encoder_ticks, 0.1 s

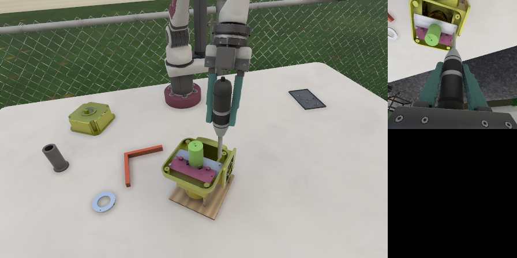R joints -6 28 75 -35 67 24, 534 -3 285, 37 -20 -91, 50 87 1, 36. Camera 866 -125 561, -74 15 -65, 22 97 -4
1978,2368,2904,1646,2809,2325,36

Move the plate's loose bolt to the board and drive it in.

1978,2367,2906,1646,2807,2326,0
